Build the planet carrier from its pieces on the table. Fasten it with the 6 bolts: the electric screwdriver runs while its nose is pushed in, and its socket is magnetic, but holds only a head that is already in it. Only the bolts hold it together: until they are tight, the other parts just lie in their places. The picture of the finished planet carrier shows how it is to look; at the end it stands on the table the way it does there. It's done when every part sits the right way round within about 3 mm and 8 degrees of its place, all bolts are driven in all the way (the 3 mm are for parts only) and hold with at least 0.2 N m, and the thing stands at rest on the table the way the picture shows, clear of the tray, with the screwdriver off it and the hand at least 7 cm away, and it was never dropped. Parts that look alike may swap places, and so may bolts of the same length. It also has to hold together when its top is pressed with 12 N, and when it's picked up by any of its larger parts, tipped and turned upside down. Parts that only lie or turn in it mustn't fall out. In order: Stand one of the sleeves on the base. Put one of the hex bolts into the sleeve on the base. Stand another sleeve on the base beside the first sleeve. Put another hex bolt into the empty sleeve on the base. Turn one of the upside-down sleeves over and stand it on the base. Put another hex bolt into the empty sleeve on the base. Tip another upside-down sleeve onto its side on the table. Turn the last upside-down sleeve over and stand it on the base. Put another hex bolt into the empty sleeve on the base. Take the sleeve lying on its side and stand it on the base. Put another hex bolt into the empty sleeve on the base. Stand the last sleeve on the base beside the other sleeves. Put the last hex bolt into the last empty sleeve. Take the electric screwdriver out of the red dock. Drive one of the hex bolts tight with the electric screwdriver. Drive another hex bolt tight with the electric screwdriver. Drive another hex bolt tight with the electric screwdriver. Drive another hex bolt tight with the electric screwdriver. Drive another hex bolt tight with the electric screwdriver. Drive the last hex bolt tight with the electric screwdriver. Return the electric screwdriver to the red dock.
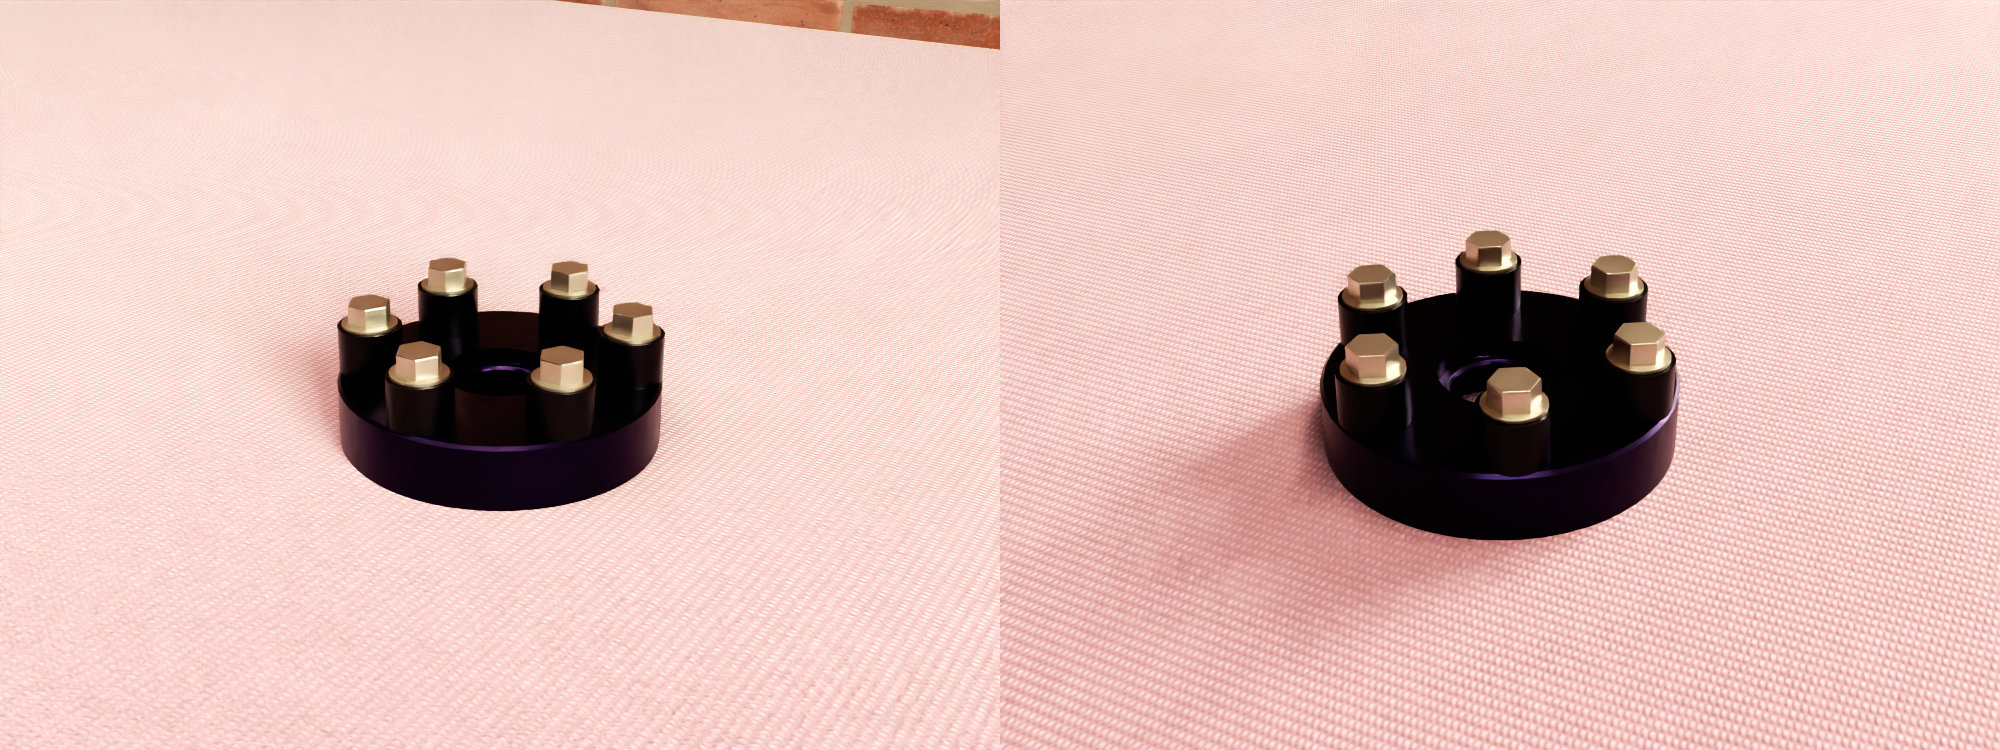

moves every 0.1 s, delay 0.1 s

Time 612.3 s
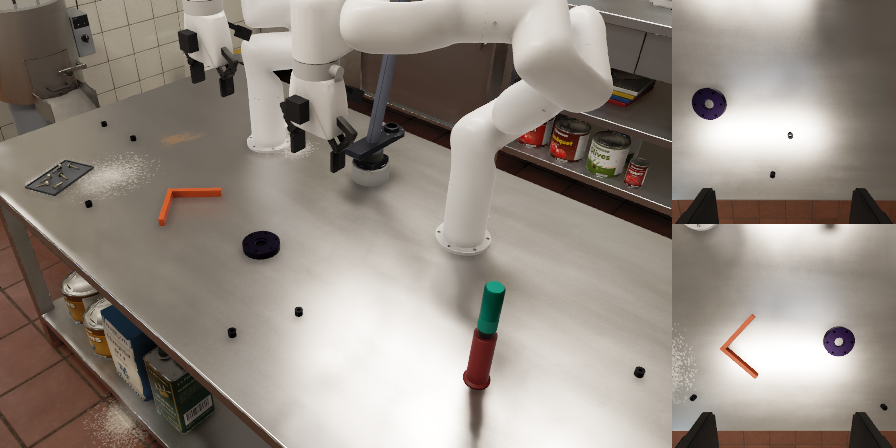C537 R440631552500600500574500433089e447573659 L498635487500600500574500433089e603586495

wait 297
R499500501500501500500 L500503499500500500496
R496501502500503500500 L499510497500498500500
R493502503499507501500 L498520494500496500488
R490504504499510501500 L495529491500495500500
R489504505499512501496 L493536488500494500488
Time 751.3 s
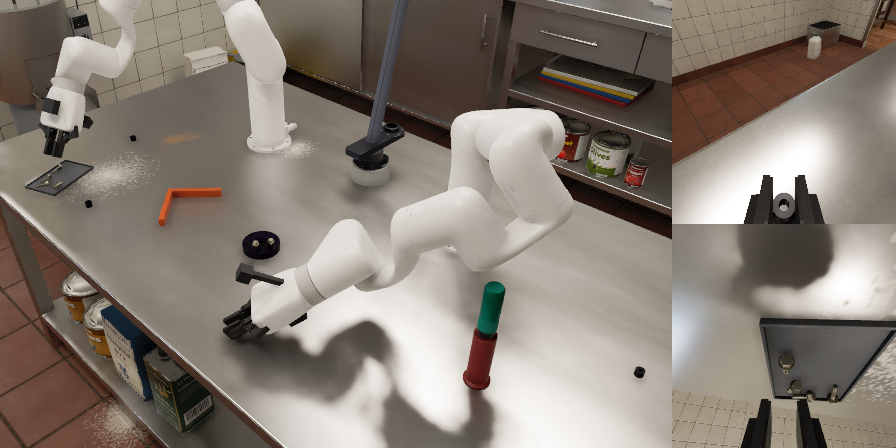C537 R319697601475582449593505463018e415583634 L458707455416553488486500599016e580624461

L497497499502500484500
L496497500502500482500
L497498500502500481500
L497498500502500480500
L498499499502500480500
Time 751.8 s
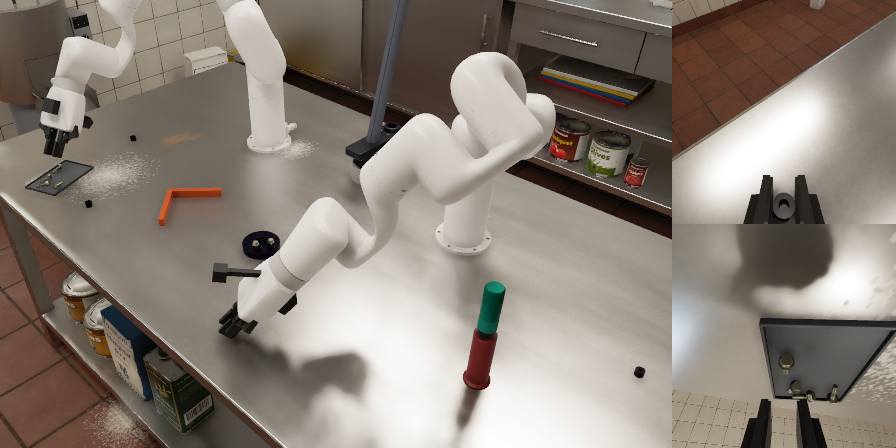C537 R320697601475582449593505463018e415583634 L457706455435575492487499599016e564600475

L498497499502500481500
L497495500502500482500e468480548
L496495501502500481500e480491530
L498498499501500480500e488499511
L501503499501500480500e492506498
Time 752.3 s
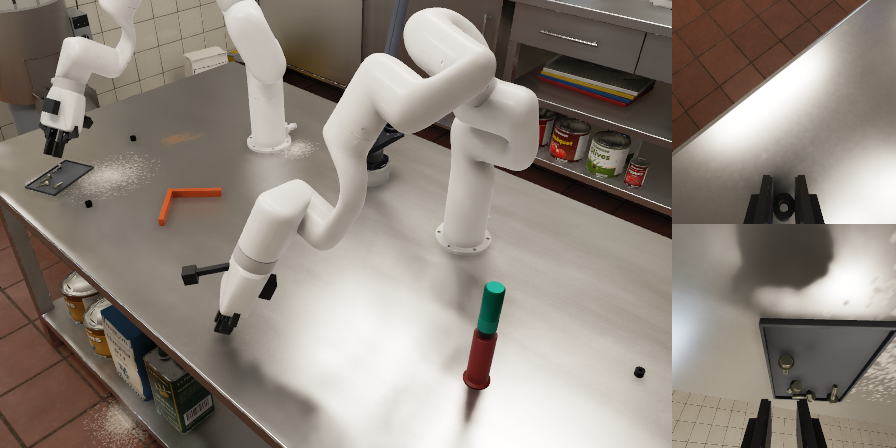C537 R319697601475582449593505463018e415583634 L455705455463593496486499599016e547587497

L500504500502500481500
L499503499502500481500
L498503499503500481500
L498503500503500481500
L498503501502500482500
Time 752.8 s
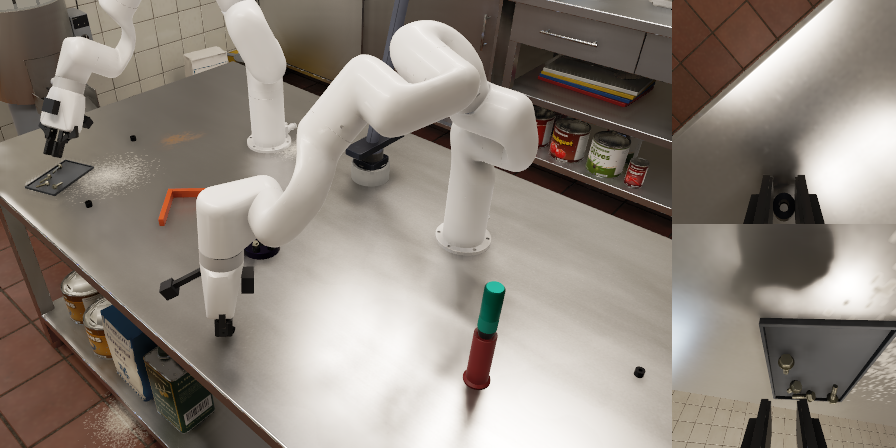C537 R319697601475582449593505463018e415583634 L454706455495600500486500599016e542593494

L498503501502501484500
L498504501502501486500e487527484
L499503501502500490500
L500503501501500494514e493516492
L499502500500500497512
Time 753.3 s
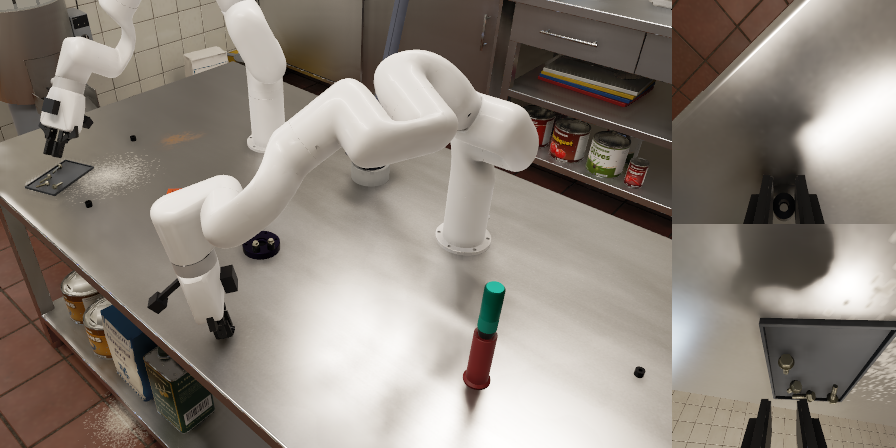C537 R319697601475582449593505463018e415583634 L454707455519598503486500599016e535604488

hold
hold
hold
hold
hold
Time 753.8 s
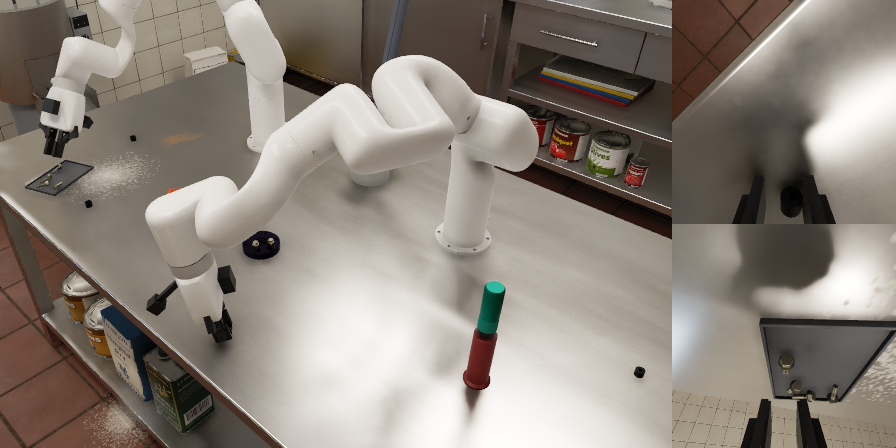C537 R319697601475582449593505463018e415583634 L454708455521598503486500599028e534607486

hold
hold
hold
L500500500500500501500
L500499500500500504500
